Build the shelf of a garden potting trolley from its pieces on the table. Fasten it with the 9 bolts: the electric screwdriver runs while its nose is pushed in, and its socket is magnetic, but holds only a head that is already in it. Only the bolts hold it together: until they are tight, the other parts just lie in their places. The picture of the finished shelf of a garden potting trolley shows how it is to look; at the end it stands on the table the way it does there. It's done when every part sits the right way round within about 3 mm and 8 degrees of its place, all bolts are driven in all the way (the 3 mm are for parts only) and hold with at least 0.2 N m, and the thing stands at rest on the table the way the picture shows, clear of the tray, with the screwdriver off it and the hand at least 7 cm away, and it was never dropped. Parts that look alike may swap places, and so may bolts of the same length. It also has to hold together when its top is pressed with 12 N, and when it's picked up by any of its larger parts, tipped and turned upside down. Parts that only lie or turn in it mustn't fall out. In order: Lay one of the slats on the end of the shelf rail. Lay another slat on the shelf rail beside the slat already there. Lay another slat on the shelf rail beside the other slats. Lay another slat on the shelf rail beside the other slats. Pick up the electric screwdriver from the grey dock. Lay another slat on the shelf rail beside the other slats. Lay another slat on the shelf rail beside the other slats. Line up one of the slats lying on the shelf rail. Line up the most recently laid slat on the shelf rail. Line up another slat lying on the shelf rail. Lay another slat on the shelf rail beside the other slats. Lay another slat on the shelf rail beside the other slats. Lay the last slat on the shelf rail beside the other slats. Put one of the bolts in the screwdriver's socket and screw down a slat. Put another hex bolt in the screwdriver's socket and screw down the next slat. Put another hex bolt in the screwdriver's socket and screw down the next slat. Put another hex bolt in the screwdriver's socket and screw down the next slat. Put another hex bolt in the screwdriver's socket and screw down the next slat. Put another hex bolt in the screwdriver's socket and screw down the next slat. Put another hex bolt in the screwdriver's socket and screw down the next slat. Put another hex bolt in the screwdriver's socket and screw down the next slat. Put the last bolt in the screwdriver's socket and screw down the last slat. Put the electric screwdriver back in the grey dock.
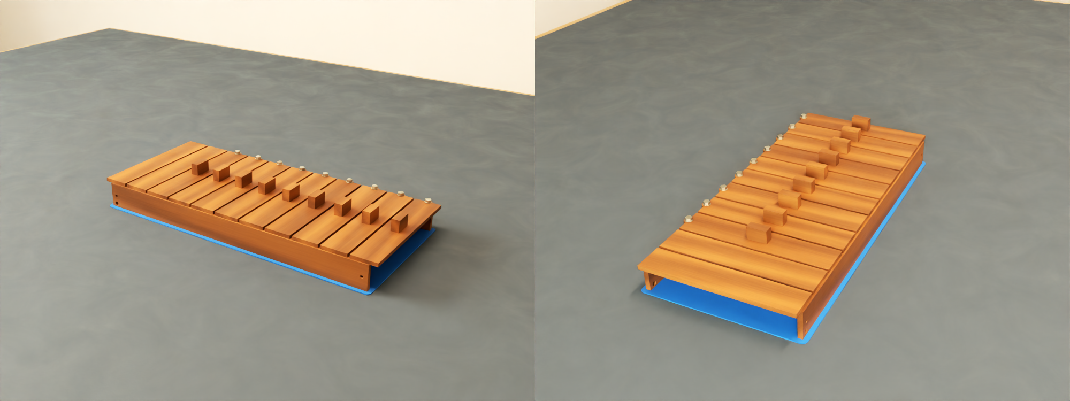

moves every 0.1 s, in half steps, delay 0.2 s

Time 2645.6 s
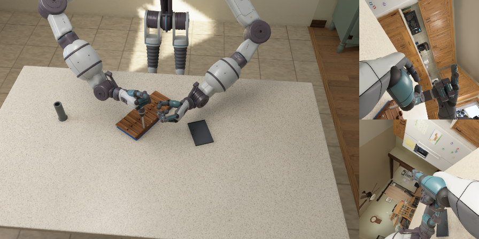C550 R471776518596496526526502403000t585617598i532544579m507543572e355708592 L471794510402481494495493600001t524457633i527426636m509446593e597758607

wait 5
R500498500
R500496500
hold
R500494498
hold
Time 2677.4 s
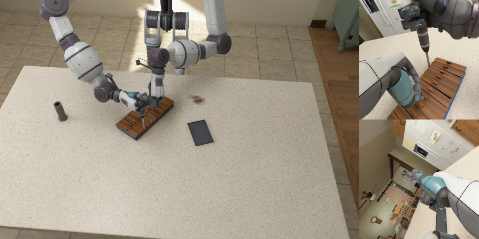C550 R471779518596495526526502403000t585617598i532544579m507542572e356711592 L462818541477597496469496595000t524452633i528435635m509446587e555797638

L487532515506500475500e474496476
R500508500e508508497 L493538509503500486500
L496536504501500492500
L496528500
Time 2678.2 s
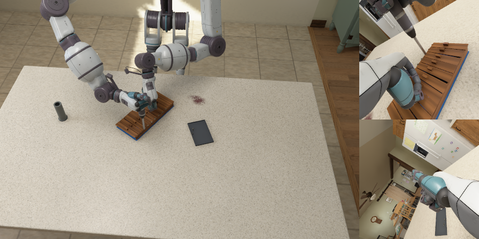C550 R471779518596495526526502404000t585617598i532544579m507542571e357711592 L460830545500600500467500595000t524452633i528435635m509446587e546797633

L500506500i500501500
hold
hold
hold
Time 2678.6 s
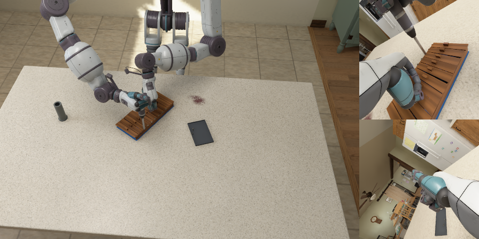C550 R471779518596495526526502404000t585617598i532544579m507542572e357710592 L460830545500600500467500595000t524452633i528435634m509446587e546797633

hold
hold
hold
hold
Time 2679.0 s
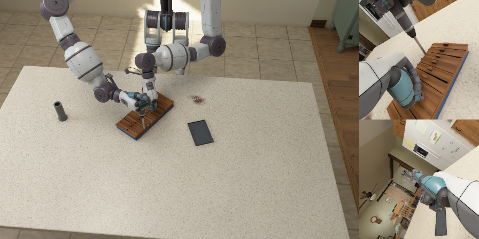C550 R471779518596495526526502403000t585617598i532544579m507542572e356711592 L460830545500600500467500595000t524452633i528435634m509446587e546797633

hold
hold
hold
hold
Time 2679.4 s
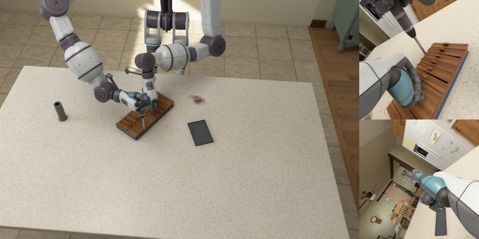C550 R471779518596495526526502403000t585617598i532544579m507542572e356711592 L460830545500600500467500595000t524452633i528435634m509446587e546797633

hold
hold
hold
hold
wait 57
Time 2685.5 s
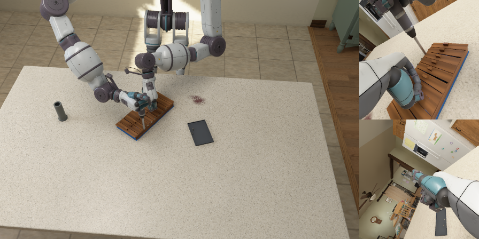C550 R471779518596495526526502403000t585617598i532544579m507542572e356710592 L460830545500600500467500595000t524452633i528435634m509446587e546797633

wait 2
R500502500
R500496500
R498490500500500498500
R498482500500500500500
R500466498 L500502500
R500452500 L500496500
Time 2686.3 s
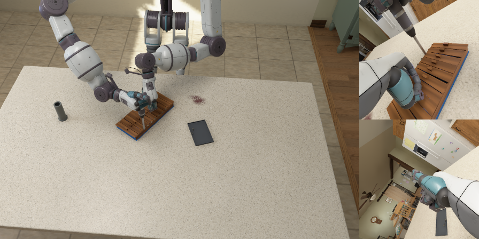C550 R471778518596495526526502403000t585617598i532544579m507542572e356710592 L460830545500600500467500595000t524452633i528435634m509446587e546797633

R500440498e482456504 L504478500t500499500i500500501
R500426496500502502500 L508454497500498500500t500502500i499496500m500500503
R499414490500504502500 L533460485500488500500t500505500i499493500m500501504
R499406486500504502500e477442512 L568484470500474500500t500505500i499492500m500501504e516494495
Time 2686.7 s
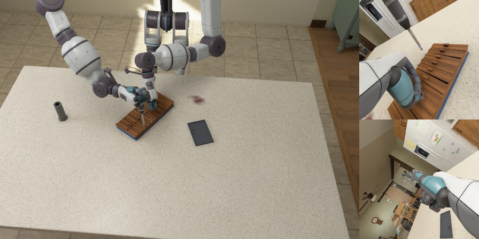C550 R470768518597495526526502403000t585617598i532544579m507542572e352704593 L460828545500600500467500595000t524452633i528435635m509446587e546797633

R501404484500506502500 L591504462502466500500m500500503
R501400484500506502500e479442516 L595508458502464500500m500499502
R499400484500506502500 L593510458500464500500
R499400484500506502500 L593508460500464498500e518496496
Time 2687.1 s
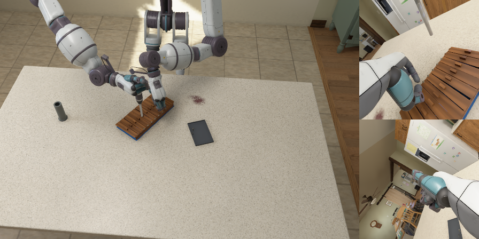C550 R470748515597495522522503403000t585617598i532544579m507542572e347692596 L473823539500600501452499588000t524457633i527427635m509446591e549796632

R499408488500506502500e487448513 L595508462500464498500
R501414488500504502500 L597504458500464498500
R501428488500504502500 L595504456500466498500
R499444490500504502500 L595506458500466498500e511490485
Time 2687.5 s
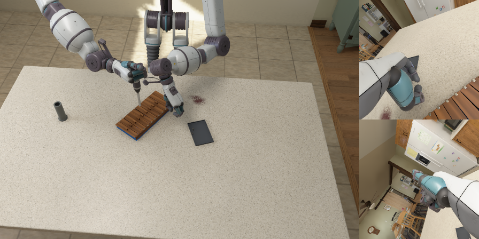C550 R470727511598495518518503402000t585617598i532544579m507542572e343681600 L493824530499600501430499572001t524457633i527426636m509446593e552795631

R499462492 L579512465500470498500
R499472494 L556518475500478498500
R500490498 L529530488500488498500
L512536495
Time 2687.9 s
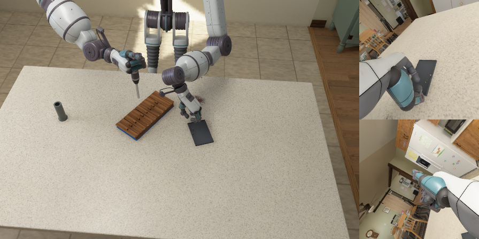C550 R470713509599495515515504401000t585617598i532544579m507542572e342674602 L513825521499600501415499552001t524457633i527426636m509446593e554794628

L502532500
R500498500500502502500 L498524502
L498514502
hold
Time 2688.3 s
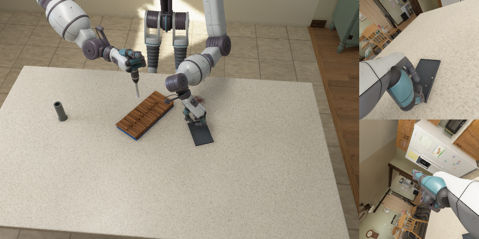C550 R470712508599495515515504401000t585617598i532544579m507542572e342673602 L517832519500600501412499548001t524457633i527426636m509446593e553794629

hold
L500500500
hold
hold
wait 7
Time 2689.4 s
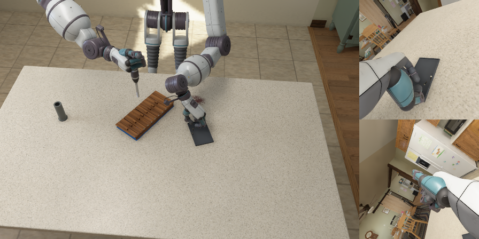C550 R470712508599496514514504401000t585617598i532544579m507542572e342673602 L517834519500600501412499548001t524457633i527426636m509446593e553795630

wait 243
L500500500t500501500i500499500
L502502496t500505500i499496500
L503506490t500508501i499493500e503496492
L503510484t500510502i499492500
L504510482t500507501
L505510484t501503499
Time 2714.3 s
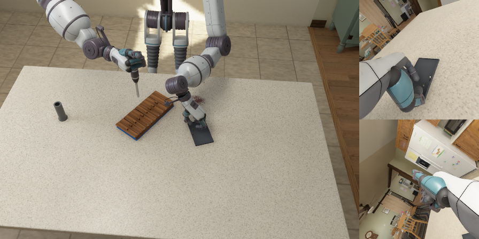C550 R470712508599496514514504401000t585617598i532544579m507542572e342673602 L518835518500600501412499548009t524463634i526421636m509446593e553794629

L503510488
R500498502 L501512494t500500499
L500510498
L500508500
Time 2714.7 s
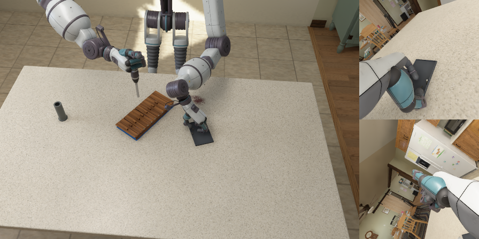C550 R470712508599496514514504401000t585617598i532544579m507542572e342673602 L518838515500600501412499548016t525467633i525417636m509446593e552793627

L500508500
hold
L500506502500502500500
hold
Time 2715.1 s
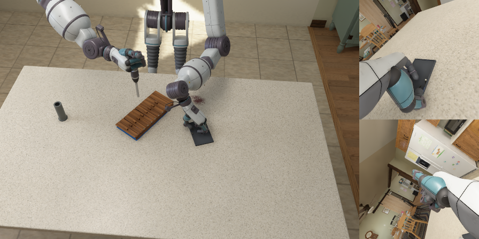C550 R470712509599496514514504401000t585617598i532544579m507542572e341673603 L518839514500600501412499548016t524467633i525417636m509446593e552793627

Lt500501501
Lt500501502
hold
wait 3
Lt500502502
